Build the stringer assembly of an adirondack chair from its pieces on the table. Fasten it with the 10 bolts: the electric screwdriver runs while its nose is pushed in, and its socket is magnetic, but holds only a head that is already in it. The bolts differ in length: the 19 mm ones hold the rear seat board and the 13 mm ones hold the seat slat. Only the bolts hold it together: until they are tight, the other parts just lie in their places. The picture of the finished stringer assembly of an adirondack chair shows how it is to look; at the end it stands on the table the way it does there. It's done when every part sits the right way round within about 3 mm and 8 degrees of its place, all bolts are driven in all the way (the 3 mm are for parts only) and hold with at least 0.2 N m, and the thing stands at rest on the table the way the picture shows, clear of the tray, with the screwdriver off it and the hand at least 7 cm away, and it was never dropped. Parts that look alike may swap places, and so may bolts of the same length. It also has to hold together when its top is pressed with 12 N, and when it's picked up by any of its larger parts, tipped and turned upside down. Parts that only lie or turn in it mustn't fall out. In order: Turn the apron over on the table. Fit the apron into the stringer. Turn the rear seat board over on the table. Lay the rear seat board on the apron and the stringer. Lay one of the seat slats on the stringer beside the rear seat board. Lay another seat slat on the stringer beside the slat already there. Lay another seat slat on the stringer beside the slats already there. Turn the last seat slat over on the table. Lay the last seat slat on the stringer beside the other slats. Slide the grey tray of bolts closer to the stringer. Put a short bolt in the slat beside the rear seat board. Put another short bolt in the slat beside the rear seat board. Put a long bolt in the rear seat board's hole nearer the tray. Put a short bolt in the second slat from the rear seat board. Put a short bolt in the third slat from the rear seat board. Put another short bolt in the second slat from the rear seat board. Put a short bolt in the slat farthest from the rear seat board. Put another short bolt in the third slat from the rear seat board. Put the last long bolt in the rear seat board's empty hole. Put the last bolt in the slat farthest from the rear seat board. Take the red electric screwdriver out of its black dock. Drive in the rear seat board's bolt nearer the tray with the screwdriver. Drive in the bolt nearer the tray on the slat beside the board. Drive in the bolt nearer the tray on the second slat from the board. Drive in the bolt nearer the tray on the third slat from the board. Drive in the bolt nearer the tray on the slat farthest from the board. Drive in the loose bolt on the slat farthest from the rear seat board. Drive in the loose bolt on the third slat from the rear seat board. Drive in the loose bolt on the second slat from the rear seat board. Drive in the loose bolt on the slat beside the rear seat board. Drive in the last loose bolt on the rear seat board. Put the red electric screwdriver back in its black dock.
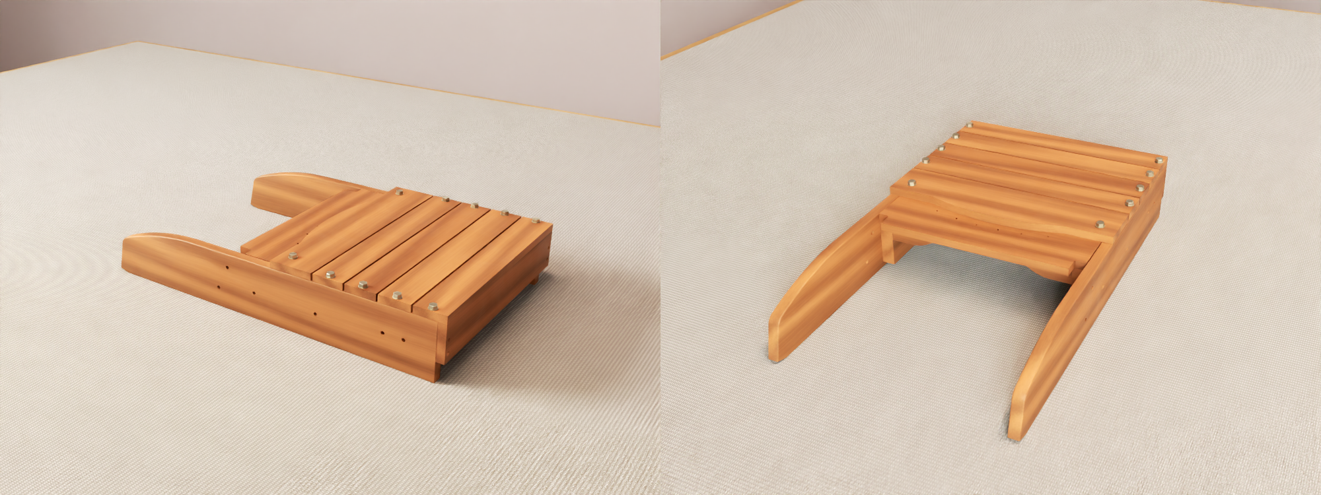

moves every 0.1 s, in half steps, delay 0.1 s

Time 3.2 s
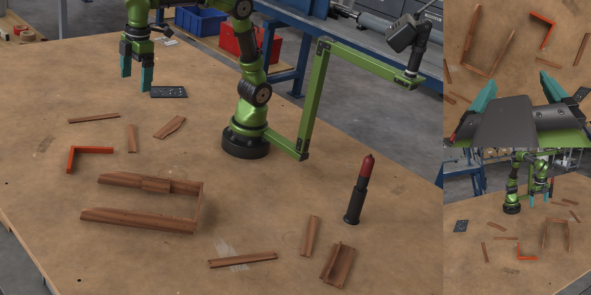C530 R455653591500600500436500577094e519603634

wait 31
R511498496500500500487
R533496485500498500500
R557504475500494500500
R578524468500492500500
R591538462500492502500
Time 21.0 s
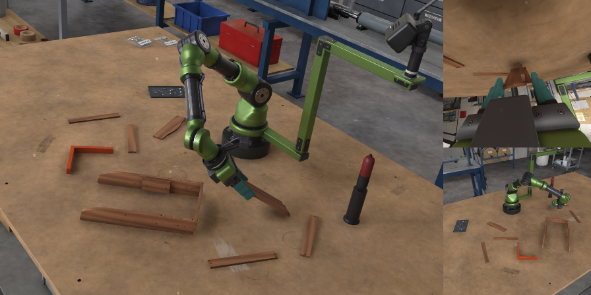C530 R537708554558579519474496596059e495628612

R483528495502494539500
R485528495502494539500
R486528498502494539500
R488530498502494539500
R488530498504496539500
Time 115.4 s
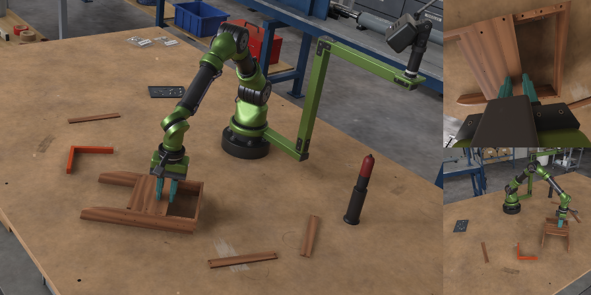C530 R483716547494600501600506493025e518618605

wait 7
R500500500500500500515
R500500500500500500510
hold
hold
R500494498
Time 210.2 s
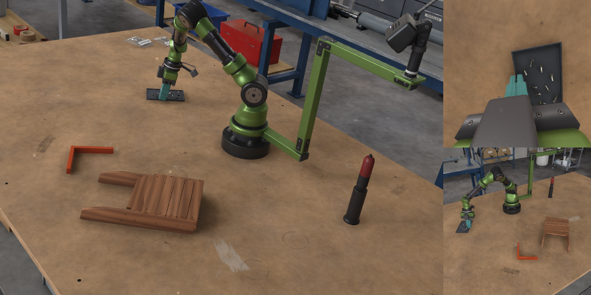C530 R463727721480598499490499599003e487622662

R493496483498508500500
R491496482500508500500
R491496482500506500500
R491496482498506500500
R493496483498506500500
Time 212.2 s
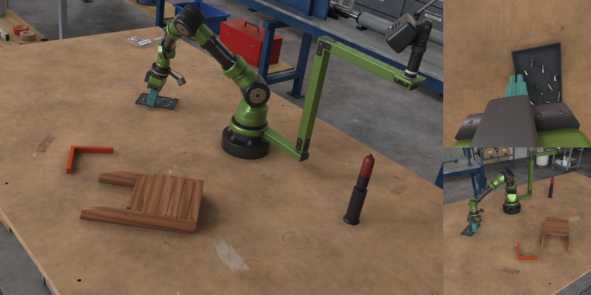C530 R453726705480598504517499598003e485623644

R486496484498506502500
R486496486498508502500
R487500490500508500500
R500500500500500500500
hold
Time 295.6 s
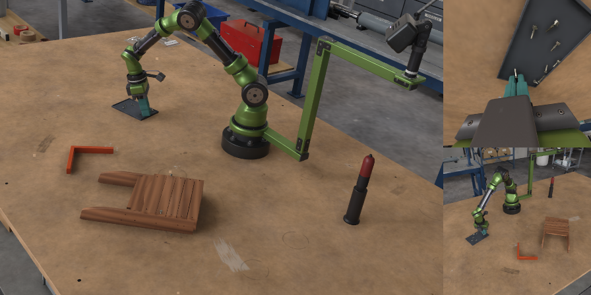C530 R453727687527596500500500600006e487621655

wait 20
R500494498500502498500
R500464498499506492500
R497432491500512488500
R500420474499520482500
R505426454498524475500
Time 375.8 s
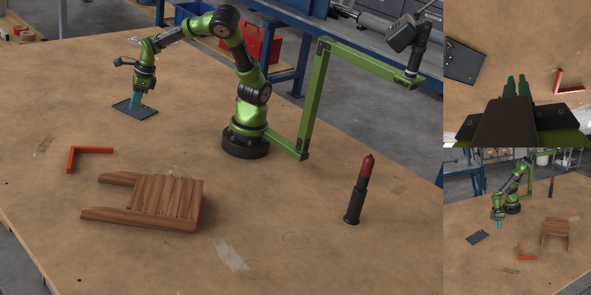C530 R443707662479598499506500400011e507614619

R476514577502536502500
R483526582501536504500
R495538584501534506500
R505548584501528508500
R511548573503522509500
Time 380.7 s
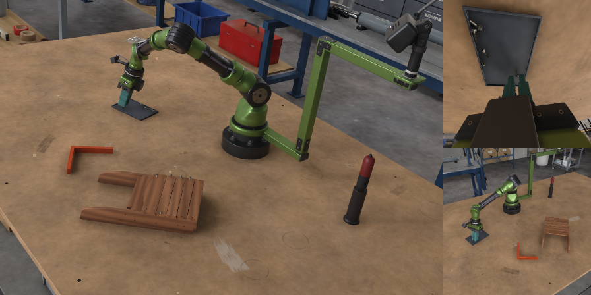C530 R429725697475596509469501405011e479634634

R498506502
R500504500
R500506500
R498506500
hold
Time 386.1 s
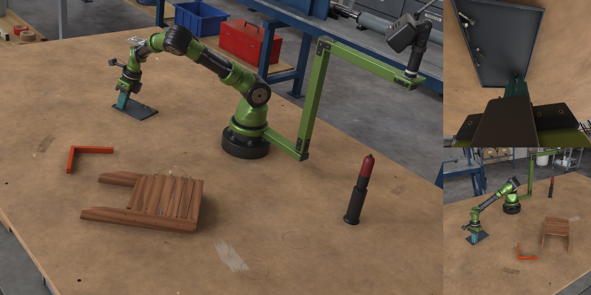C530 R428726696474596508472500404006e479634635

R508454451499472496500
R513444441499466496500
R514442437499462494500
R510444435499462494500
R508446436499462494500
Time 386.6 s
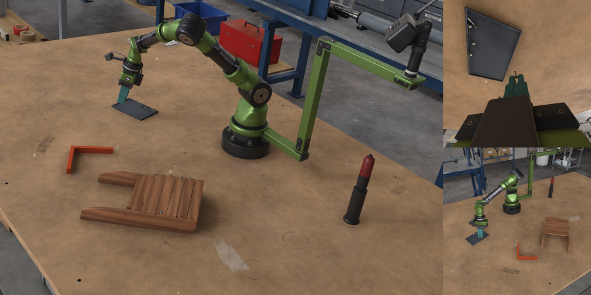C530 R431713681477597500501501400006e491622630

R510452439501462496500
R511462443500462498500
R512476449500462498500
R511488455500462498500
R512496461500462498500
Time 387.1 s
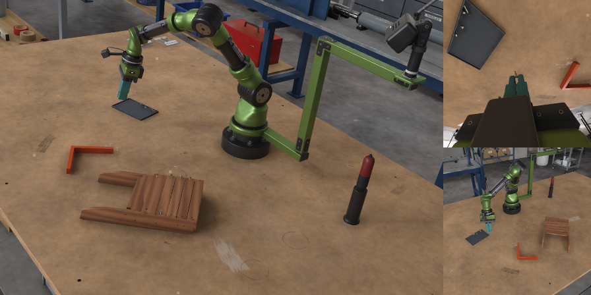C530 R434704665480598493540501408006e501614628

R514500464498462498500
R514500462498460500500
R514500464500460500500
R514500466500462500500
R513502468500462500500
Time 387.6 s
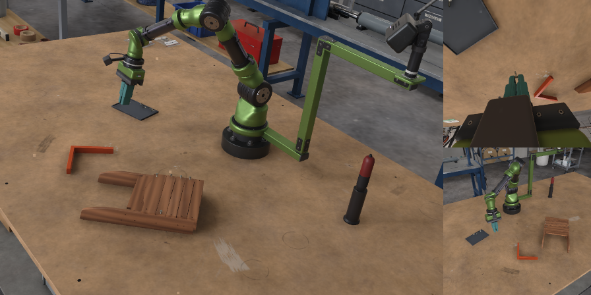C530 R438704656485598486570501429006e505610630

R515502468500462500500
R517502468500462500500
R518500466498462500500
R517498468500462500500
R517498468500462500500
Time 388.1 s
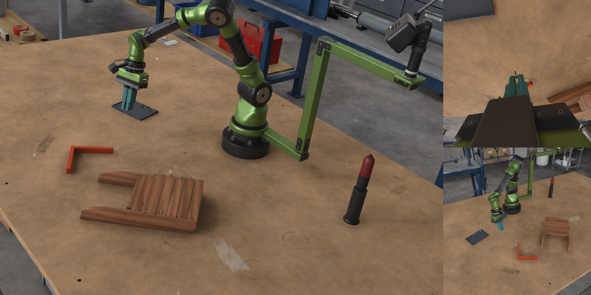C530 R442704648490598482590501455006e509608632

R518500466500462498500
R519500469500462498500
R520500467500462500500
R518500466498462500500
R517500468498462500500
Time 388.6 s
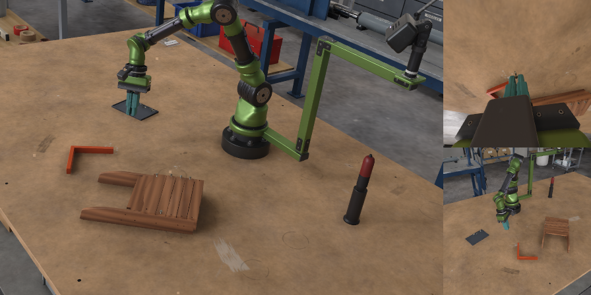C530 R447704639498598480600500490006e511606633

R517500472500462500500
R517498472500462500500
R516498474500462500500
R516498474500462500500
R516498474500462500500
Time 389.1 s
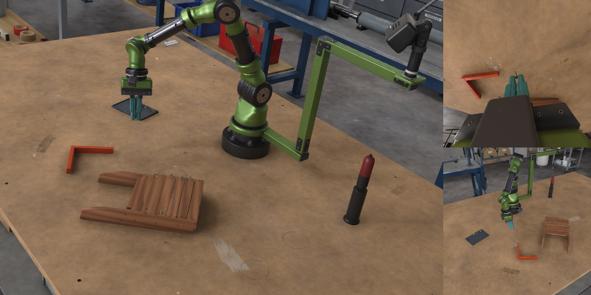C530 R451704631505598480596500526006e513605633

R516500474500462500500
R516502474500462500500
R516502474500462500500
R516500474500462500500
R516500476500462500500
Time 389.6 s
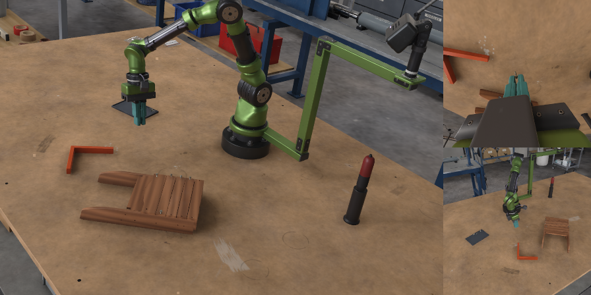C530 R456704624512598484579500562006e514605633

R516500478500462498500
R514500478500462498500
R514502478500462500500
R513500480500462500500
R511498480500462500500
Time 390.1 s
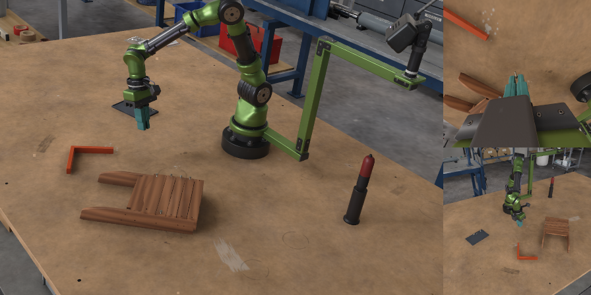C530 R459704618517598489554500584006e514605632

R512498478500462500500
R512500478500462500500
R509502479500462500500
R509502481500462500500
R511502480500462500500
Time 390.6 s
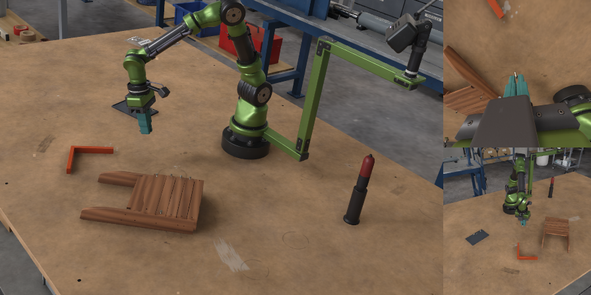C530 R463704612520598497517500598006e514606630

R511502480500462500500
R510500477500460500500
R510498477500462500500
R512498478500462500500
R509500479500462500500
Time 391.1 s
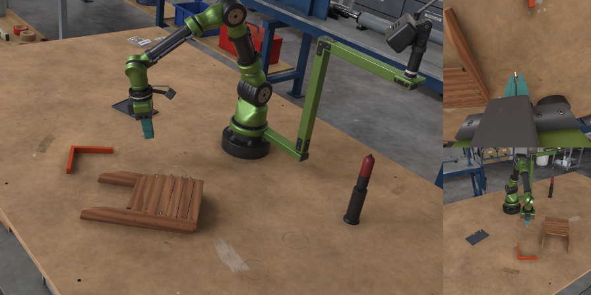C530 R466704606520598504481500598006e515606628

R507500479500462500500
R507500479500462500500
R505500481500462500500
R505502481500462500500
R505502481500462500500
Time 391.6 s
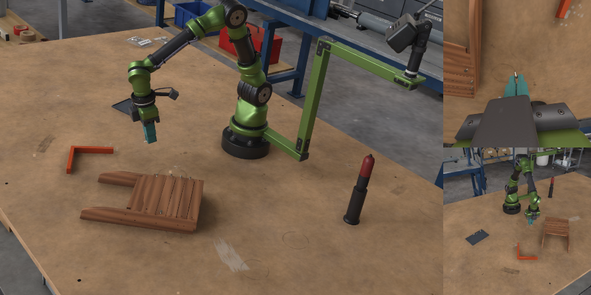C530 R467704600517598511447499585006e515607626

R505500481500462500500
R503498478500462500500
R504500476500462500500
R504500476500462500500
R504498476500462500500
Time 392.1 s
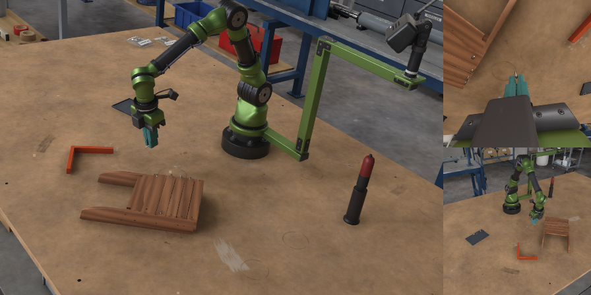C530 R468704594512598517420499560006e515608624

R504498474500462500500
R504500474500462500500
R502500474500462500500
R502500474500462500500
R504500474500462500500
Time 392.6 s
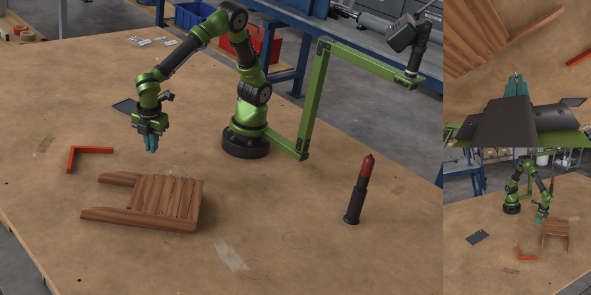C530 R469704587505598520404499528006e515609621

R502500474500462500500e506504487
R502500472500460500500
R500500472500462500500
R500500472498462500500
R500502472498462500500
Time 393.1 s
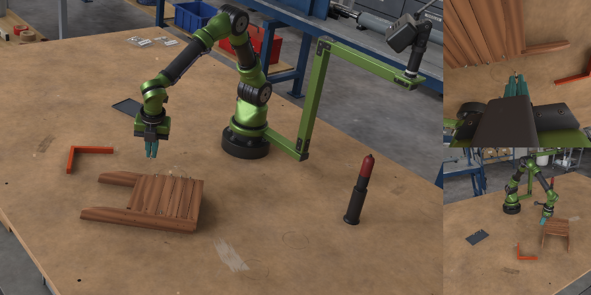C530 R469704580498598520400500492006e516610618

R500504472500462500500
R501504470500462500500
R501502468500462500500
R501500468500462500500
R503500468500462500500
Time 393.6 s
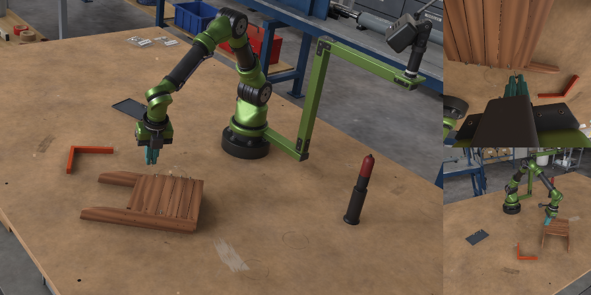C530 R470704571491598519410500457006e516611616

R503500466500462500500
R501498466500462502500
R503500466500460500500
R502500474500468500500
R500500486
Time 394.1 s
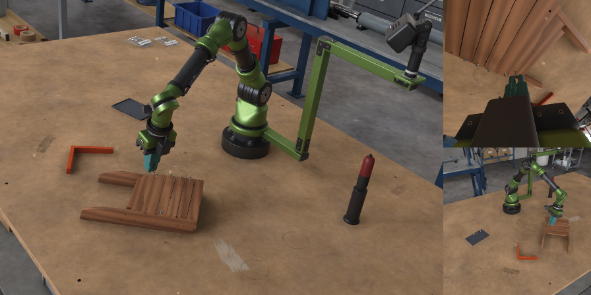C530 R470704563485598516428500431006e515613613

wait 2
R500500502500500500500
hold
R502500490500490502500
R504498474503474505500
R507494467509468509500
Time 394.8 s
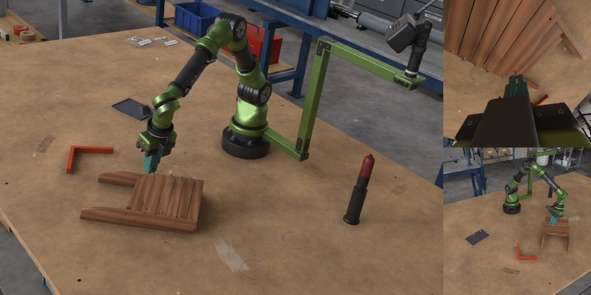C530 R471704561482597515435500424006e516613612

R510492463512468516500
R510494465515474523500
R509494469516480527500
R511494471516484529500
R515494472515486531500
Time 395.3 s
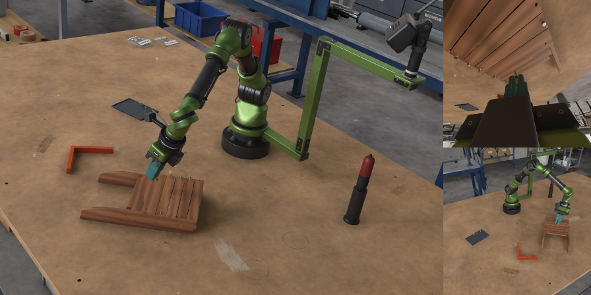C530 R473702552459589521454500411006e522616604

R517494472515484533500
R516496474515484535500
R518496475513486534500
R519496473513486532500
R517494472513486534500
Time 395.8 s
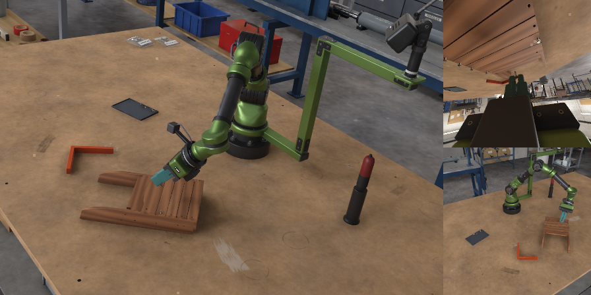C530 R478701544431568524467500406006e533622595

R515496472511486534500
R517496472509484534500
R516496474509484534500
R516496474508486536500
R518496475506486535500e526534478
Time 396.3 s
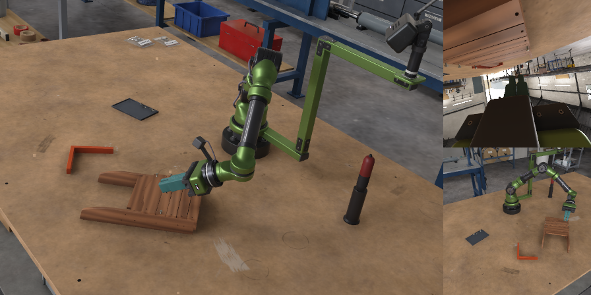C530 R482699537410540518480500402006e545630588

R520496475505486535500e511532480
R518498475505486535500e509534479
R516514478503486531500e506542477
R510540485502490523500e498550473
R505548493502494512500
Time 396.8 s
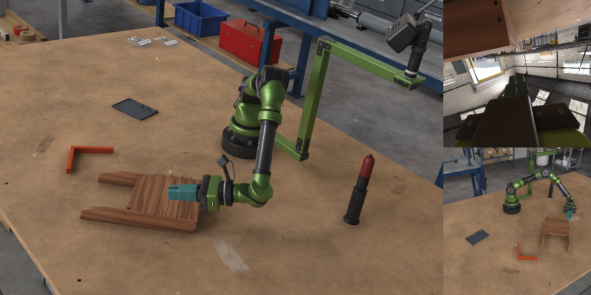C530 R487703531401512507493500400006e547641581

R502538498
R500522500500500500500
hold
hold
hold
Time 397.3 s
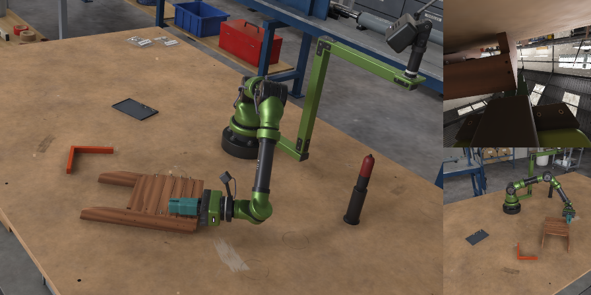C530 R487708530401510507493500400006e547645579

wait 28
R502500498
R505502495
R503504494
R501504496
hold
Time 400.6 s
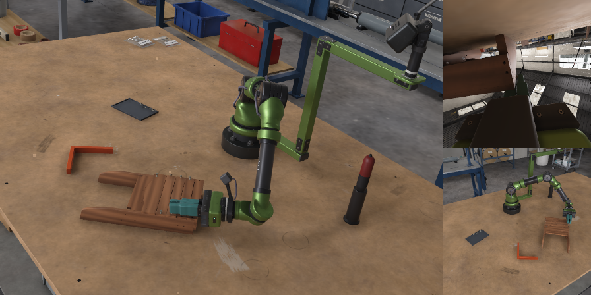C530 R488709530401510507493500400006e548646579

R500504500
R500506502
R500506500
R500504500
hold
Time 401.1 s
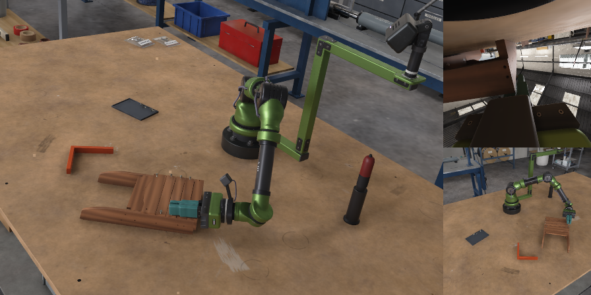C530 R488709530401510507493500400006e548647579

R500504500
hold
hold
hold
hold
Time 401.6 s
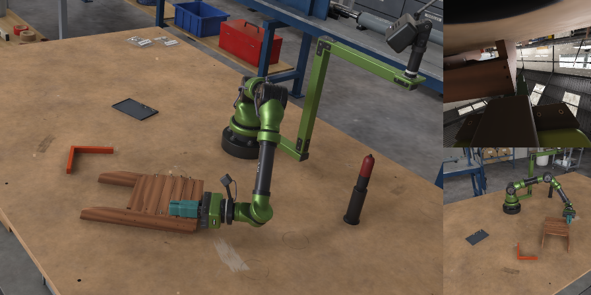C530 R488709530401509507493500400006e548647579

hold
hold
hold
hold
hold
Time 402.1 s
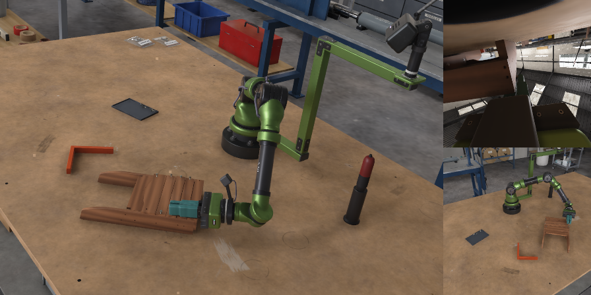C530 R488709530401509507493500400006e548647579

R500502500
R500502502
hold
hold
R498502502
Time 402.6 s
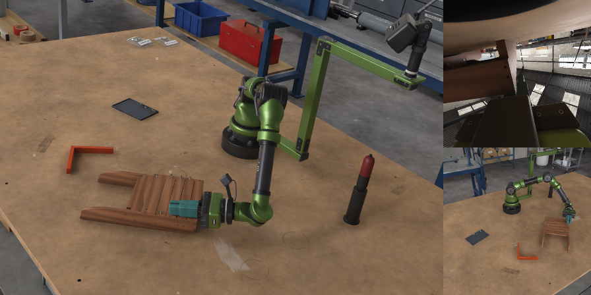C530 R488709530401510506494500400006e548647579

hold
R498502500
hold
R500502498
hold
R502502498
